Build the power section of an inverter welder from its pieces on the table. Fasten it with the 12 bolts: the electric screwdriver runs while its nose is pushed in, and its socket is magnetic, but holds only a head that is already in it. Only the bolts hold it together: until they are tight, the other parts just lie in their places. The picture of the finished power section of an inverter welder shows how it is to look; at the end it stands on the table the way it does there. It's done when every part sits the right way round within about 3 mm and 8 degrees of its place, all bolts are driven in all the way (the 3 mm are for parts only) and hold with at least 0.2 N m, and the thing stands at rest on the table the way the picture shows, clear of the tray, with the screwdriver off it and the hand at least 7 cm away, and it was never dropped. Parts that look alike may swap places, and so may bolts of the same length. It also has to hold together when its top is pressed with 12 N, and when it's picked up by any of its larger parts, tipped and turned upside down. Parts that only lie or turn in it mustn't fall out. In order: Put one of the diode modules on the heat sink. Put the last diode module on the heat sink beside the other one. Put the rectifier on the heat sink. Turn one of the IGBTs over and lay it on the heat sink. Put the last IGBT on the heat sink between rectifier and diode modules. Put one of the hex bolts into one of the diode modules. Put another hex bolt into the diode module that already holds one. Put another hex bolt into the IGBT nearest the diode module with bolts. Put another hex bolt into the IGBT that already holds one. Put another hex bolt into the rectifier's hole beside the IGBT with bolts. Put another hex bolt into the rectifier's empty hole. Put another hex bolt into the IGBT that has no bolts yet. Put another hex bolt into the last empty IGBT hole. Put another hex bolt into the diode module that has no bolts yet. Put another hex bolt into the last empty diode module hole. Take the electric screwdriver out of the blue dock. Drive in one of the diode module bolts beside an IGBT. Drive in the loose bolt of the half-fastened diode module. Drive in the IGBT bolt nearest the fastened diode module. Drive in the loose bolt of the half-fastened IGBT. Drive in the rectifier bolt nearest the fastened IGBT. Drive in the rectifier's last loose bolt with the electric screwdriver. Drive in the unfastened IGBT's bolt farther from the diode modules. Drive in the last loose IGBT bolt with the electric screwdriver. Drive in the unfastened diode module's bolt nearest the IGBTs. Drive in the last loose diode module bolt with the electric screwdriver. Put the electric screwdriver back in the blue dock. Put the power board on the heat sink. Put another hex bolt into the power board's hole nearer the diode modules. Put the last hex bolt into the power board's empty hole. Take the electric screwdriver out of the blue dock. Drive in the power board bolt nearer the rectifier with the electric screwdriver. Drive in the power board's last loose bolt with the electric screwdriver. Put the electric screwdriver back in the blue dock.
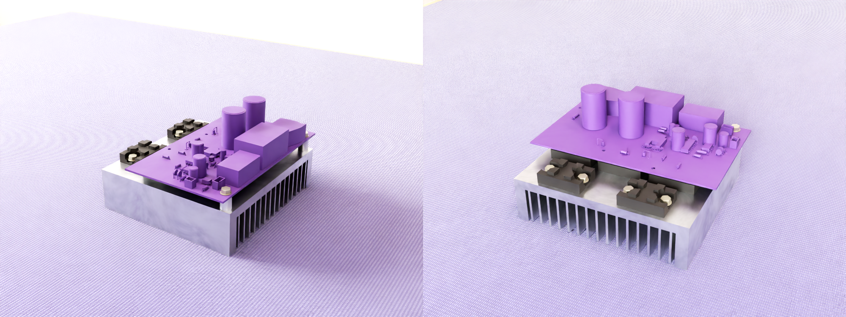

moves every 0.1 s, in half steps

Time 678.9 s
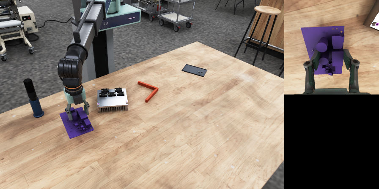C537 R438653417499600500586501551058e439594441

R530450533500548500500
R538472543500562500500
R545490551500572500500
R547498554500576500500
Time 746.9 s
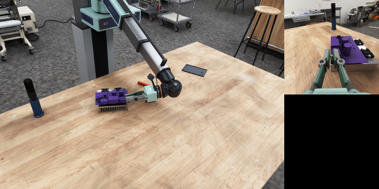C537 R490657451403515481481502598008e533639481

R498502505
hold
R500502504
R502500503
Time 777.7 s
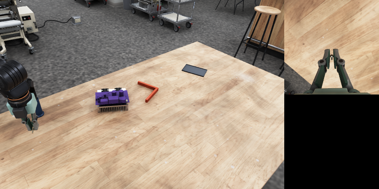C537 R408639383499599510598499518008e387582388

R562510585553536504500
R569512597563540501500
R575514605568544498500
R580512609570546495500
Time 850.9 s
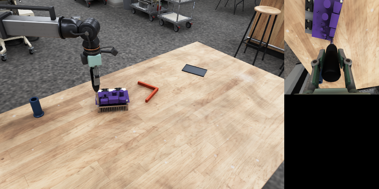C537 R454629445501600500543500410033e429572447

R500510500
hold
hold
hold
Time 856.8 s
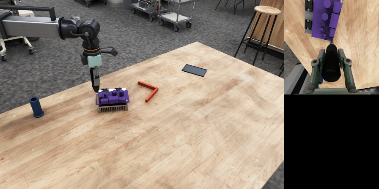C537 R454629445501600500543500410033e429573447

hold
hold
R500504500
R499494503
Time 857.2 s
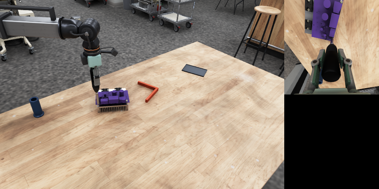C537 R454629445501600500543500410033e429573447

R501474502
R501454502
R503436501
R505426502502500499500
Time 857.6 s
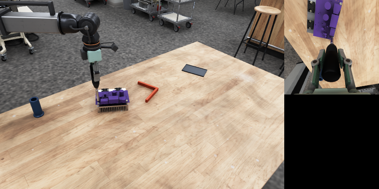C537 R454622446501600500543500410033e429568447

R521442504
R542462506
R570478511
R593490514
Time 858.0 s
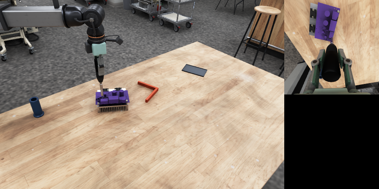C537 R459616447501600501543500410033e434561447

R610494516
R620496517502500499500
R616496517
R604496517
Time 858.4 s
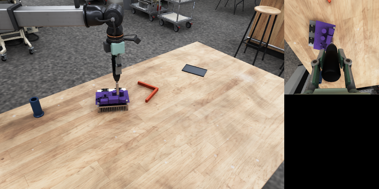C537 R479616450501600501543501410033e452560449

R578498516
R550502511
R526502506
hold
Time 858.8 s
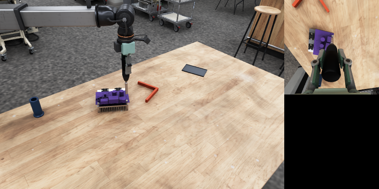C537 R488616451501600501543501410033e462561451

hold
R503498501
hold
hold
hold
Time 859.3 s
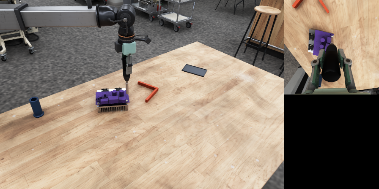C537 R488616451501600501543501410033e463561451

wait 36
R498500501
R500506500
R499518498
R499532498
R498538497
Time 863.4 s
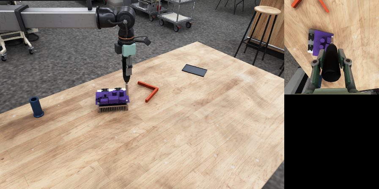C537 R488619451501600501543501410033e463563451

R499534498
R499524498
hold
hold
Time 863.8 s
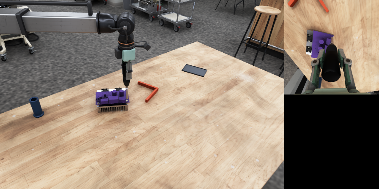C537 R488623451501600501543501410033e463567451

hold
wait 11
R498502501
R498506501
R498516501
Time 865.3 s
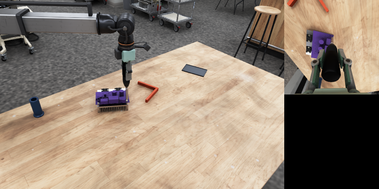C537 R488624451501600501543501410033e463568451

R498522501
R500522500
R500516500
R500512500
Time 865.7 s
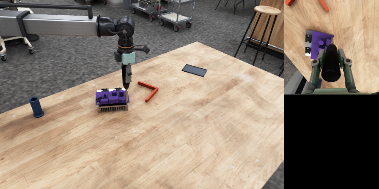C537 R488627451501600501543501410033e463571451

hold
hold
R500508500
R500510500
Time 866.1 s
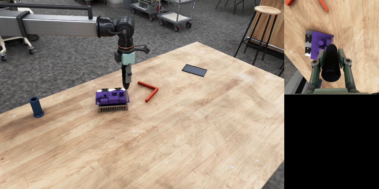C537 R487627451501600501543501410033e463571451

hold
hold
R502510499
hold
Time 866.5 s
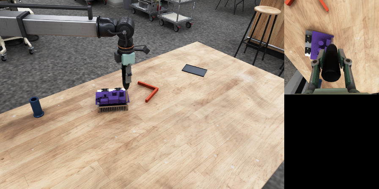C537 R487628451501600501543501410033e463571451

R502510499
R500510500
R500510500
R500512500
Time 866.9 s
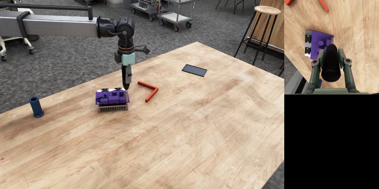C537 R488628451501600501543501410033e463572451

hold
hold
hold
R500510500
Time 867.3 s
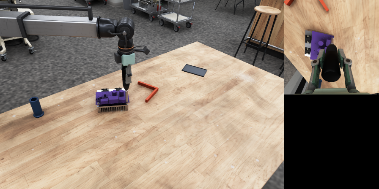C537 R488628451501600501543501410033e463572451

R500512500
hold
hold
hold
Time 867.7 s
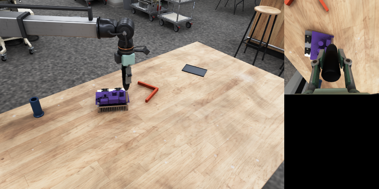C537 R487629451501600501543501410033e463572451

R502512499
hold
hold
R500512500
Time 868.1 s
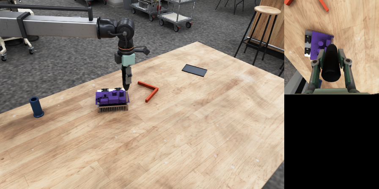C537 R488629451501600501543501410033e463572451

hold
R500512500
hold
hold
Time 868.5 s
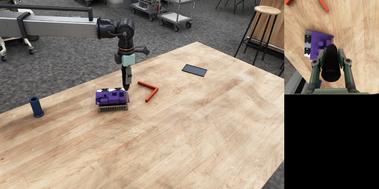C537 R488629451501600501544501410033e463573451

R500512500
hold
hold
hold
R500514500
hold
hold
R500512500
hold
hold
hold
R500514500
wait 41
R502510499
R502500499
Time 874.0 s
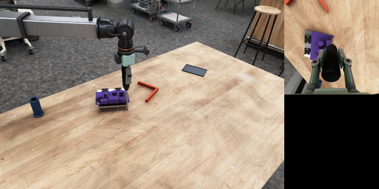C537 R487629451501600501543501410033e463573451

R502484499
R503458501
R498432501
R485404497
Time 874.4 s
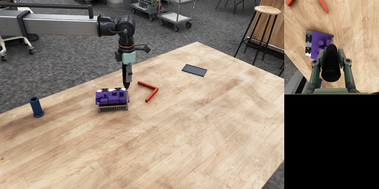C537 R488626451501600501543501410033e463568451

R464402493
R431422488
R400446485
R370468486
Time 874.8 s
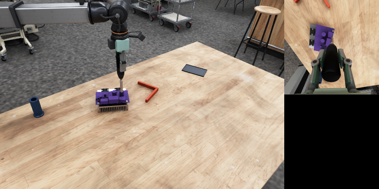C537 R479612450501600501543501410033e454557450

R357484482
R351492481
R350496479
R350498479
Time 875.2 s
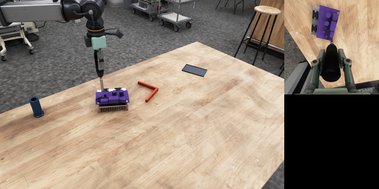C537 R457610447502600501543501410033e431555447

R350498479
R350498482
R352496482
R352496482
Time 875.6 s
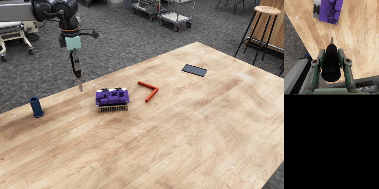C537 R436610444501600501543501410033e408555444

R354494481
R353494480
R355494479
R352498478
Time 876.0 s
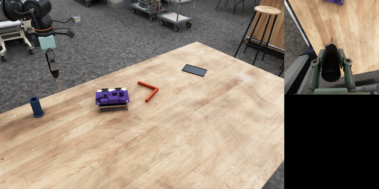C537 R413609441502600501543501410033e385555442

R354502477
R369510480
R392518483
R428524490
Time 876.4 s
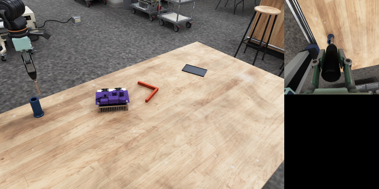C537 R391610437502600502543501410033e364557439

R458526494
R480518497
hold
hold
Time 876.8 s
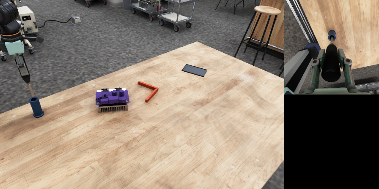C537 R383614436501600501543501410033e359560438

R500500500
hold
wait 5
R498502501
R497510502
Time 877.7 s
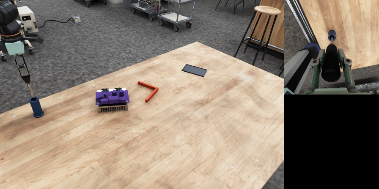C537 R383614436501600501543501410033e359560438

R495524503
R497542502
R499558503
R500570500
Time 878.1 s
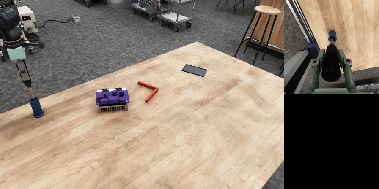C537 R383621436501600501543501410033e358565439

R502574499
R502572499
R500564500
R500550500
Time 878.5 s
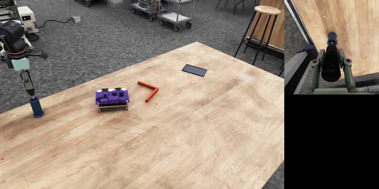C537 R383632436501600501543501410033e358574439

R498536501
hold
hold
hold
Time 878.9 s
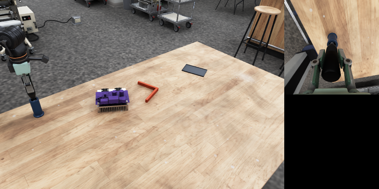C537 R383636436501600501543501410033e358578439

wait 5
R499500498
R501502497
R501506497
R500508500
R500508500
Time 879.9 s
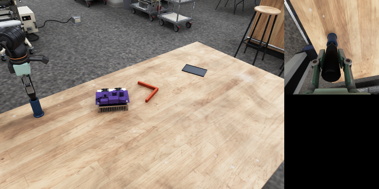C537 R383637436501600501543501410033e358579439

R500506500
R500506500
R500508500
R498508501
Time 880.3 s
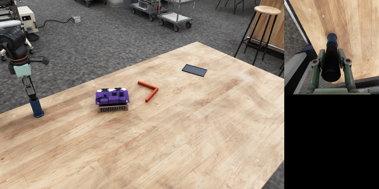C537 R383638436501600501543501410033e358580439

R498508501
R500506500
R500506500
R500506500
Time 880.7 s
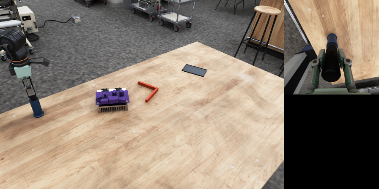C537 R383640436501600501543501410033e358581439

R500508500
R498508501
R500498500500500500500
hold
hold
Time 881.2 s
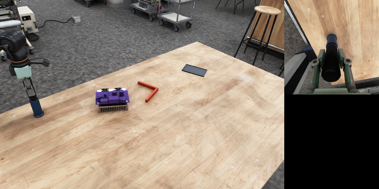C537 R383640436502600501543500410033e358582439

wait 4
R500500500500500500516
hold
hold
hold
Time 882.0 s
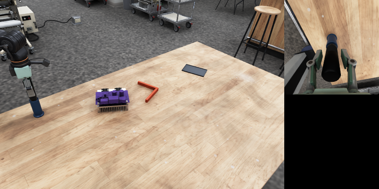C537 R383640436501600501543500410049e358582439

hold
hold
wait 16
R500500500500500500517
R500494500
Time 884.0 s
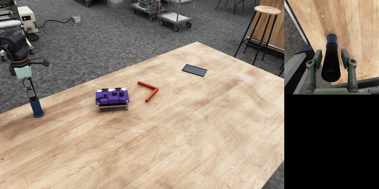C537 R383640436501600501543500410057e358582439

R500486500
R500468500
R499448498
R500428496
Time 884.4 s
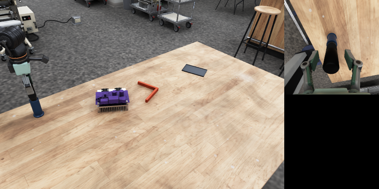C537 R383636436502600501543500410067e358578439

R501412497
R501408497
R502410499
R502424499
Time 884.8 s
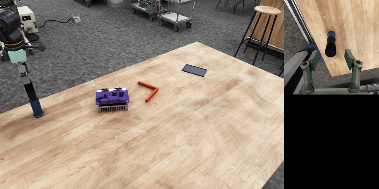C537 R383621436502600501543500410067e358567438

R502444499
R502464499
hold
R500492500
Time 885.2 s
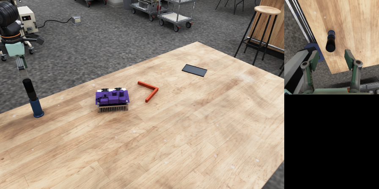C537 R384615435502600501543500410066e359561438

hold
hold
hold
hold
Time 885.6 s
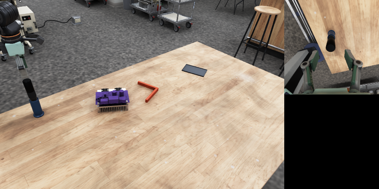C537 R384615435501600501543500410066e359560438

hold
hold
hold
hold
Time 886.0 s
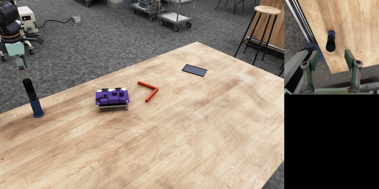C537 R384615436501600501543500410066e359560438

done
